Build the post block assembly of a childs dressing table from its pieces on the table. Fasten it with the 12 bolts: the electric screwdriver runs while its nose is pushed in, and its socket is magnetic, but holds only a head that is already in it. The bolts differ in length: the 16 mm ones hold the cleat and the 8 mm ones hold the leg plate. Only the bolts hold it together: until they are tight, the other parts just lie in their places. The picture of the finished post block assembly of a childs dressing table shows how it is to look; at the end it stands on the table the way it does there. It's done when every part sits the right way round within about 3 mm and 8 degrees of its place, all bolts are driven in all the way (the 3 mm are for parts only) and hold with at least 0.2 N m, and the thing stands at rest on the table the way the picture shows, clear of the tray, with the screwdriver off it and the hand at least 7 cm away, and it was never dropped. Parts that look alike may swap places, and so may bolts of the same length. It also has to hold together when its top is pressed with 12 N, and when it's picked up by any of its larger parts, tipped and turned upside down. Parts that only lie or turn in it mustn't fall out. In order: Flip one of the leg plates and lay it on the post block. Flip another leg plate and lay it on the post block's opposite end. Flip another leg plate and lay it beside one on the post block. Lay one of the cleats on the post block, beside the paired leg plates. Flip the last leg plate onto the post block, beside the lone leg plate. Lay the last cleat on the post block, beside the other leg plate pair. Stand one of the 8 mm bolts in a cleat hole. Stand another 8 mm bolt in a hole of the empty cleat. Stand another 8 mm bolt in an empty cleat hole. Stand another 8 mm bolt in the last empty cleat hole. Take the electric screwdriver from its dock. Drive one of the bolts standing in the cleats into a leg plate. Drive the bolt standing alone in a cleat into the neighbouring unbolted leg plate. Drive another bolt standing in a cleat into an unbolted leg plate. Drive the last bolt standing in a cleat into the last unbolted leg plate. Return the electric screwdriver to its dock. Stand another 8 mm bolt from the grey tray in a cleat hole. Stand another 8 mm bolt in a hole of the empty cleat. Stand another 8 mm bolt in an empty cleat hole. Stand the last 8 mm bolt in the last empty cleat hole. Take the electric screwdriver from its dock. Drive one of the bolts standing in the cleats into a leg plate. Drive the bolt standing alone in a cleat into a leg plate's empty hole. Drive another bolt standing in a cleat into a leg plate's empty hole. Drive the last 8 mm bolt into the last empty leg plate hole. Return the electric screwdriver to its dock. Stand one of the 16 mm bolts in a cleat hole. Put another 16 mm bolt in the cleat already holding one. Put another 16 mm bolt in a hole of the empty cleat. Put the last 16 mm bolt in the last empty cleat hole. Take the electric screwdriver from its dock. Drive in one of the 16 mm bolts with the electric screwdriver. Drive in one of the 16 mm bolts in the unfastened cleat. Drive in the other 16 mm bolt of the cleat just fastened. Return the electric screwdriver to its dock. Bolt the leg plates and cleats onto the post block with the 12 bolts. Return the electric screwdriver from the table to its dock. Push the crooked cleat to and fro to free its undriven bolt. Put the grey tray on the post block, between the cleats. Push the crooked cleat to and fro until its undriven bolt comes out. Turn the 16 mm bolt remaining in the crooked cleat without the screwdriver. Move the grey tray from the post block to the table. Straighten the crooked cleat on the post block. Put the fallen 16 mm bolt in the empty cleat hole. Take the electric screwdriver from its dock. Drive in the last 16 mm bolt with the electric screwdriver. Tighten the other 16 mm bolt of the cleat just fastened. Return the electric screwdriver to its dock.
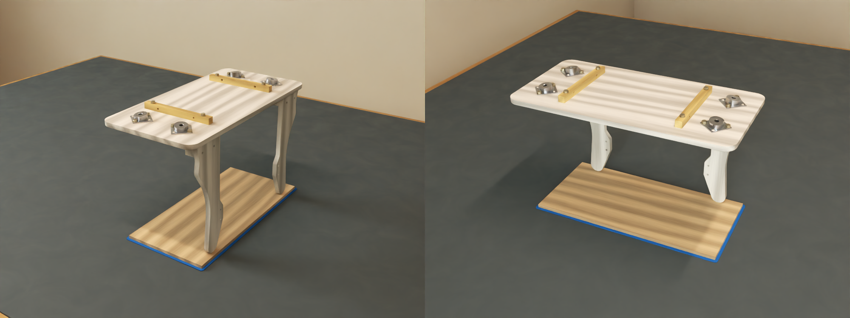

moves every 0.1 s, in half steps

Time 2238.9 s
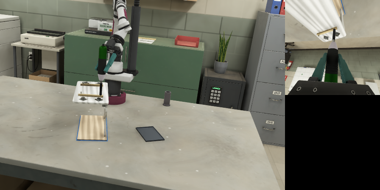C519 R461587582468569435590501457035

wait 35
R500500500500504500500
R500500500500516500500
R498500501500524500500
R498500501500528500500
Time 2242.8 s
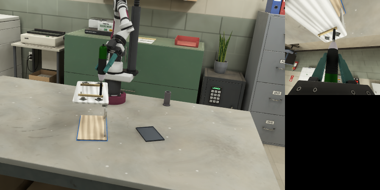C519 R461587582462569439585501448035

R498500501499530498500
R498500501499530498500
R498502501499528498500
R498502501499528498500
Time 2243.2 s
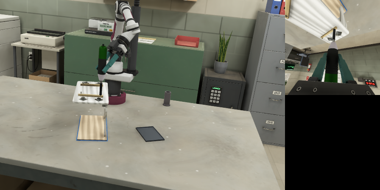C519 R460587583449569449572501431035

R498502501499530498500
R498502501499530498500
R498502501499528498500
R501502502499528498500
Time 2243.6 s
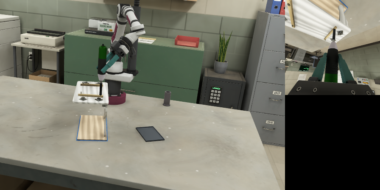C519 R460587583440569459557501418035

R501502502499528498500
R501502502499528498500
R500502500499528498500
R500502500499530498500
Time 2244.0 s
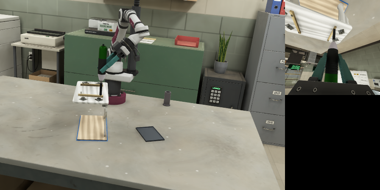C519 R460587584432569475536501407035

R500502500498524497500
R500502500498512497500
hold
R502502499
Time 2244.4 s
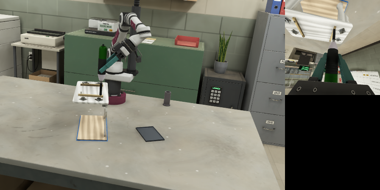C519 R459587584430569483525501403035

hold
hold
hold
hold
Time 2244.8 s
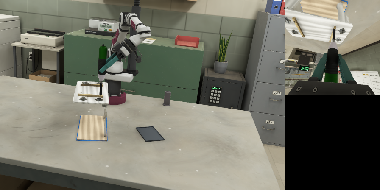C519 R460587584429569482525501403035

hold
hold
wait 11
R500502497500496497500
R500500493500460497500
